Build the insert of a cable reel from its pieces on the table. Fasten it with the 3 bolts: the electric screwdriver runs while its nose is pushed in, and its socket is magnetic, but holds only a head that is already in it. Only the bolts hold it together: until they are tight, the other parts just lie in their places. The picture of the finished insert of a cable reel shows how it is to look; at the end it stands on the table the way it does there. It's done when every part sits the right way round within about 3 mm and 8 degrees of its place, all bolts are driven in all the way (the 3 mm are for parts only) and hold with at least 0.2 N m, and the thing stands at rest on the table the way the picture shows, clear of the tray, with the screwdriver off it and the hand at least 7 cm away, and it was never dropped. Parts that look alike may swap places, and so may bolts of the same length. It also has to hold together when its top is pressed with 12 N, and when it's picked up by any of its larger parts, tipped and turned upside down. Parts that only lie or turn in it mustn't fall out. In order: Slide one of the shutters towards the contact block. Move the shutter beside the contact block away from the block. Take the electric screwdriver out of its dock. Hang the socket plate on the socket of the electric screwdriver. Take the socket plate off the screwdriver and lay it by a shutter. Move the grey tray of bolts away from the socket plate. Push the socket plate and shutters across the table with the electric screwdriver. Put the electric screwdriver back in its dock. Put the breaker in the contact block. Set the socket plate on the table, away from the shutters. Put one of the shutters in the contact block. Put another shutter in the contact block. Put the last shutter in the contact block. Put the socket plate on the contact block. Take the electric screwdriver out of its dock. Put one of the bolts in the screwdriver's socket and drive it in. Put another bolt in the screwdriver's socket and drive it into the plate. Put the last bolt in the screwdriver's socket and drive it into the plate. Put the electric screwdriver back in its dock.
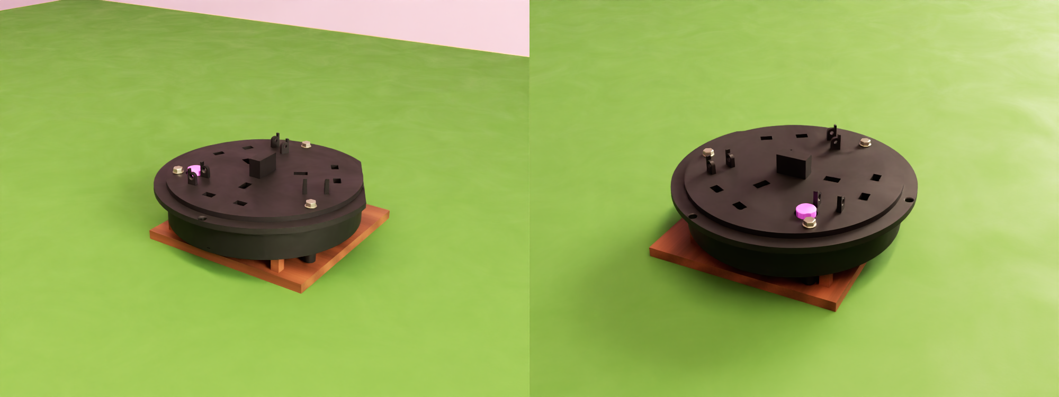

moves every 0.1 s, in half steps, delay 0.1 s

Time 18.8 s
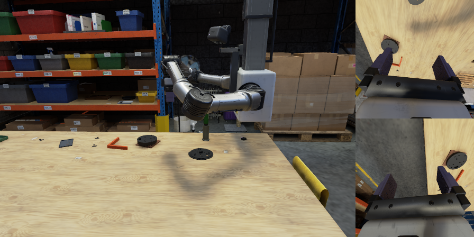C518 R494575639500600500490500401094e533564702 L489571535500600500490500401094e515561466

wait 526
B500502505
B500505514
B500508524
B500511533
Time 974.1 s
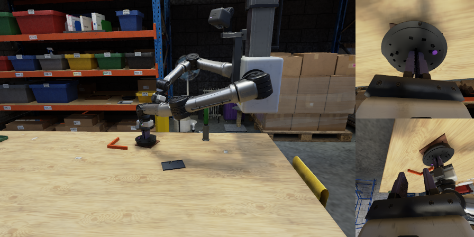C518 R458609615465591476556500417038e528533677 L446641578501600501410500544007e501578519

L506504500500496500500
L506506500500494500500
L505506497501498498500
L503506497501506498500
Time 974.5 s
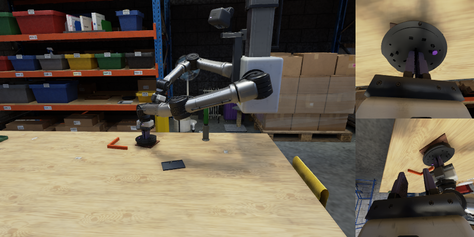C518 R458609615465591476556500417038e528533678 L447641578501600501409500542007e501578519

L503506495501508498500
L501506496500502500500
L499506496500498500500
L498506493500496500500
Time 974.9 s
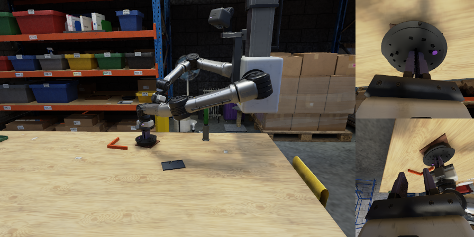C518 R458609615465591476556500417038e528533678 L447641578501600501410500544007e501578519

L496504493498494499500
L493504494
L493504494500502500500
L492504492500506500500
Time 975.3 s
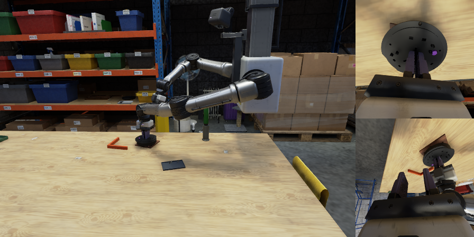C518 R458609615465591476556500417038e528533677 L446641578501600501410501543007e501578519

L491504494
L492504498500498500500
L496504501500494500500
L499504504500494500500
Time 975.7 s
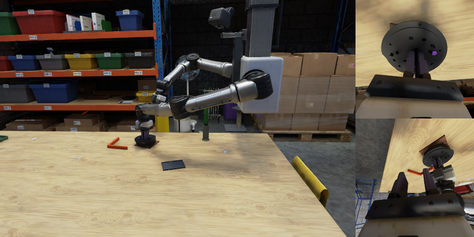C518 R458609615465591476556500417038e528533677 L445641577501600501410501544007e501577520

L501504504
L505502505
L504502507
L506504508500502500500
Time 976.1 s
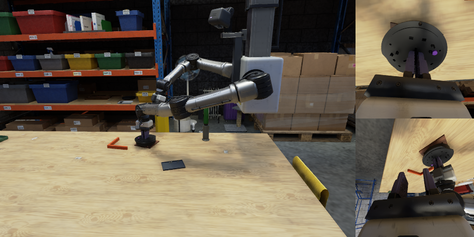C518 R458609615465591476556500417038e528533677 L446641578501600501409501542007e501578520

L508504508500506500500
L507504506500508500500
L508504502500504500500
L506504500500496500500
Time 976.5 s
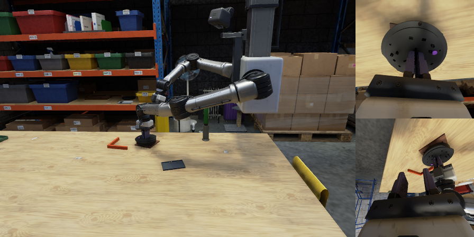C518 R458609615465591476556500417038e528533677 L446641579501600501411500545007e501578520

L505506497500492500500
L503506497
L501506496499502498500
L502506494499508498500
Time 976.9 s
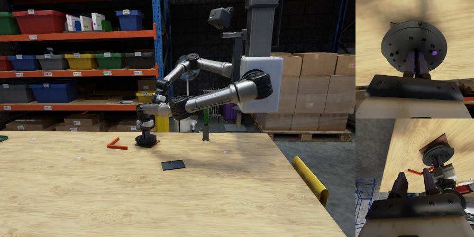C518 R458609615465591476556500417038e528533678 L446641578501600501410501543007e501578520

L502506492500506500500
L502506492500498500500
L500504494500494500500
L498506491
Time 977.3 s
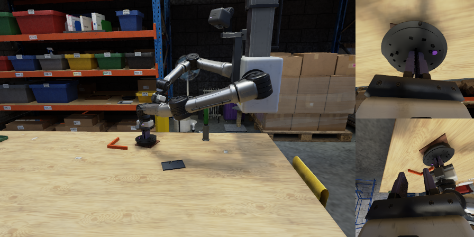C518 R458609615465591476556500417038e528533678 L446641578501600501410500544007e501578519

hold
L499506489498504499500
L498504491
L498504491500500500500
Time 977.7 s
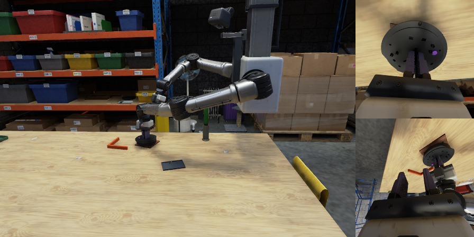C518 R458609615465591476556500417038e528533677 L446641578501600501411500545007e501578519

L498506491500494500500
L498506493498494499500
L501506496498498499500
L503504497500504500500
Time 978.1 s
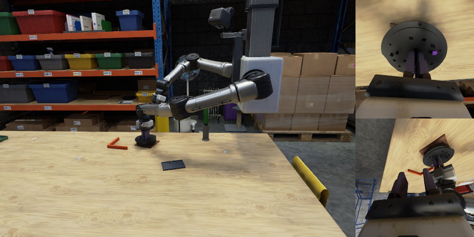C518 R458609615465591476556500417038e528533677 L446641578501600501410500543007e501578519

L503504495500506500500
L503504497
L502506499498496499500
L503506497498492499500
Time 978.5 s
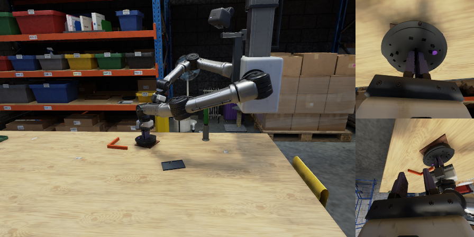C518 R458609615465591476556500417038e528533677 L446641578501600501410500544007e501578519

L503506497500496500500
L502506499500502500500
L502506499501506498500
hold
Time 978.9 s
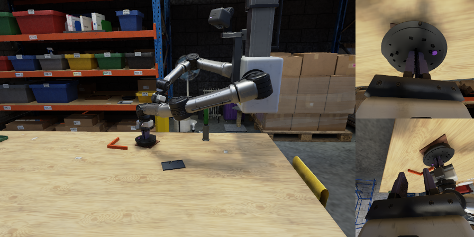C518 R458609615465591476556500417038e528533677 L446641578501600501410500544007e501578519

L502504499
L500504500500496500500
L499504502500494500500
hold
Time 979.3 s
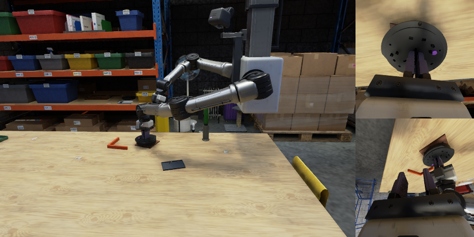C518 R458609615465591476556500417038e528533677 L446641578501600501410500543007e501578519

L501504502500502500500
L501504504500506500500
hold
L503504505500498500500
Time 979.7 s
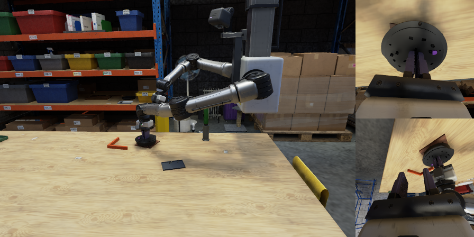C518 R458609615465591476556500417038e528533677 L446641578501600501411500545007e501578520

L502504507500494500500
hold
L503504505
hold
hold
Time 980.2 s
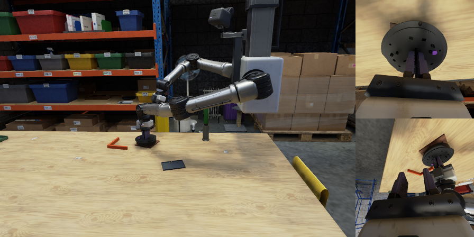C518 R458609615465591476556500417038e528533677 L446641578501600501410500543007e501578520

hold
Le585646579
hold
hold
L499522458494488492500
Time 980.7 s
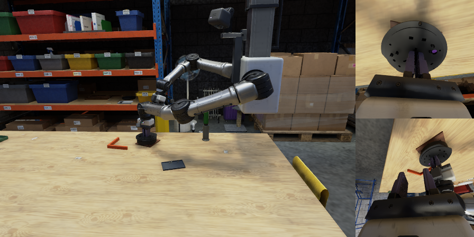C518 R458609615465591476556500417038e528534678 L447638585498600503412497548007e508590527

L500524454494490492500
L502514478497498497500
hold
hold
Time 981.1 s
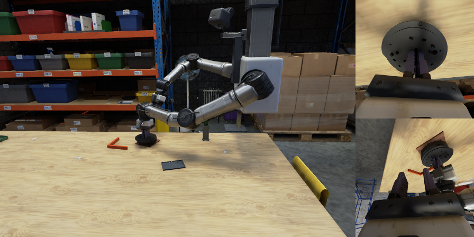C518 R458609615465591476556500417038e528534677 L446640579499600502410499544007e512597529

hold
hold
hold
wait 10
L506506493
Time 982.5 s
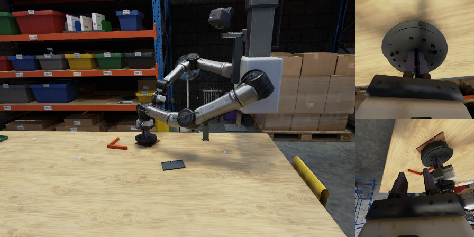C518 R458609615465591476556500417038e528534678 L446640579499600502410499544007e512597529

L506500493
L503494495
L501492498
hold
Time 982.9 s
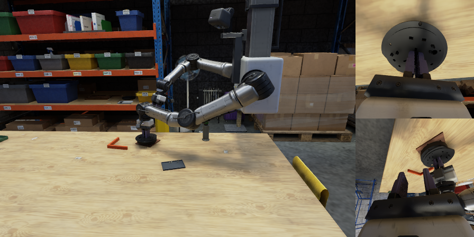C518 R458609615465591476556500417038e528534677 L447639578501600501410501544007e512596529

L498496501
hold
hold
hold
hold
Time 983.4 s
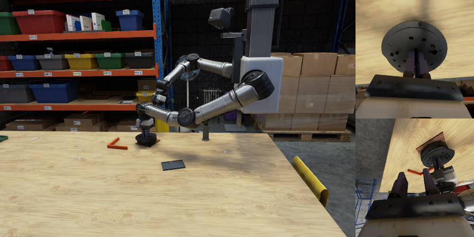C518 R458609615465591476556500417038e528534678 L447639579501600501410501544007e511596529

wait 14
L500498500
L500494500
L498488499
L500482500
L499476498
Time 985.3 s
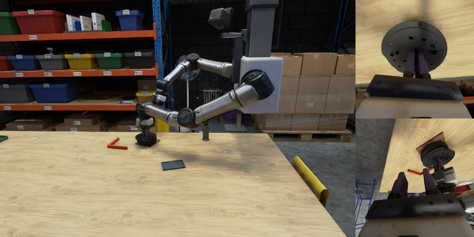C518 R458609615465591476556500417038e528534678 L446637579501600501410501544007e511595529

L497472489
L490468475
L485468457
L477468438
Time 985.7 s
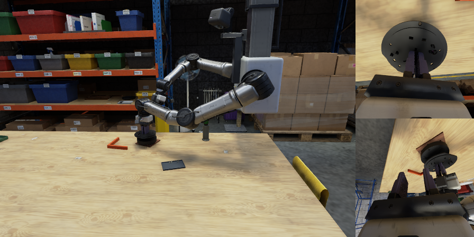C518 R458609615465591476556500417038e528534678 L445631575501600501410501544007e509595525

L471470422
L468472417
L471474424
L477478440
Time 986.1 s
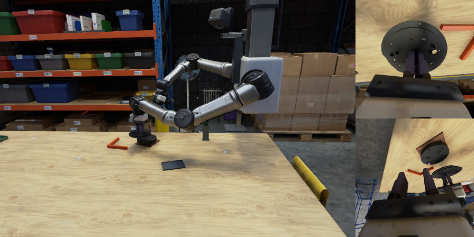C518 R458609615465591476556500417038e528534678 L439624559501600501410501544007e506593515

L483484456
L490492475
L497498489
hold
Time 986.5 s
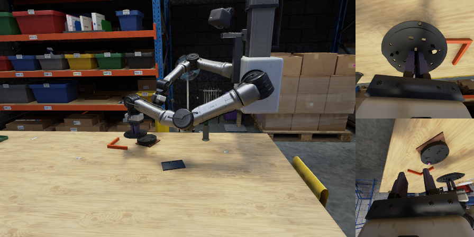C518 R458609615465591476556500417038e528534678 L436622551501600501410501544007e505592511

hold
hold
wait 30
L500498500
L500494500
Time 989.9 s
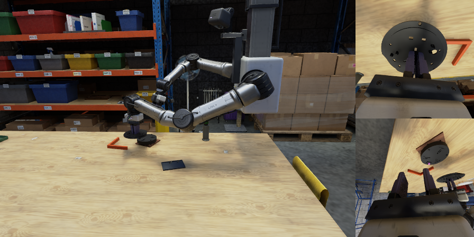C518 R458609615465591476556500417038e528534678 L436622551501600501410501544007e505592511

L500490500
L501486504
L505486512
L509492527500502500500
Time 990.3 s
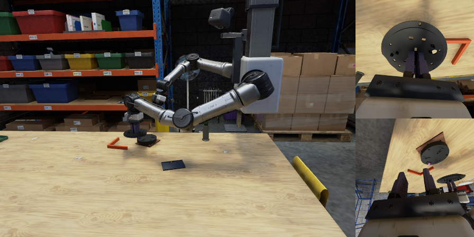C518 R458609615465591476556500417038e528534677 L436619551501600501410501544007e505591511

L514502541500504500500
L518516557499504502500
L523528568499504502500
L526536571498506499500
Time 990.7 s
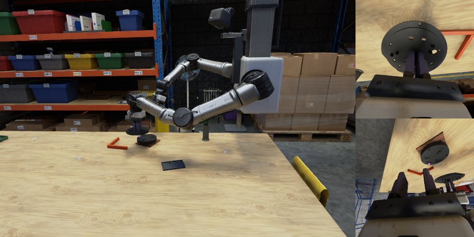C518 R458609615465591476556500417038e528534677 L440621561500600501411500546007e506592518

L524538571500506500500
L520536565500504500500
L519534561500504500500
L516530550500504500500
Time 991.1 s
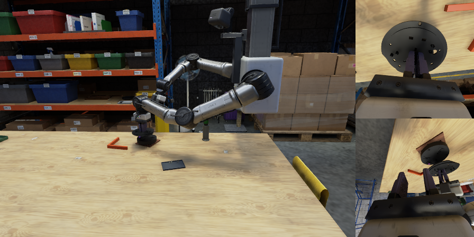C518 R458609615465591476556500417038e528534677 L445629575501600500413501549007e509593528

L512526539
L506524522
L504524509
L501522502
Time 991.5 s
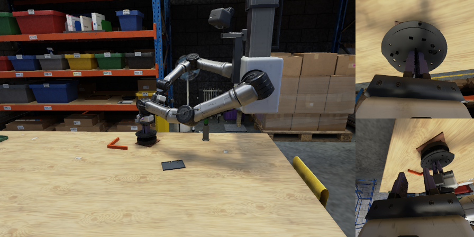C518 R458609615465591476556500417038e528534677 L447635583501600500414501550007e511593532

L499518502
L498512501
L498506499
L499502498499502502500
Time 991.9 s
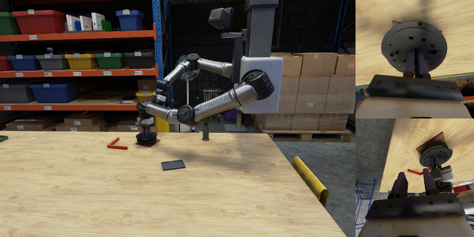C518 R458609615465591476556500417038e528534677 L447638583501600500414501550007e511593533

hold
L500500500500500500500
hold
hold
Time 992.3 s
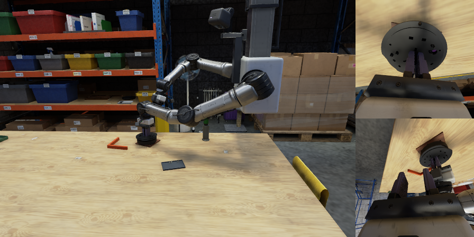C518 R458609615465591476556500417038e528534678 L447639583500600500414501551007e511593533

L500500500
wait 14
L500502500
L501504502501500498500
hold
